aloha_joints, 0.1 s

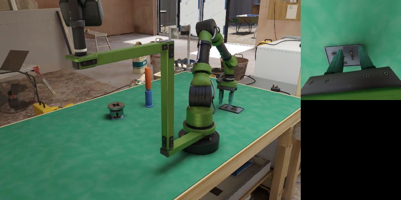R joints 54 36 -25 101 2 62 -26, 126 -391 42, -2 10 -99, 98 22 0, 41. Camera -605 806 596, 69 -62 -37, -67 -74 -3
[0.934, 0.630, -0.430, 1.770, 0.030, 1.077, -0.456, 0.44]

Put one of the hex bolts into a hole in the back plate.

[0.940, 0.652, -0.423, 1.769, 0.048, 1.052, -0.455, 0.17]
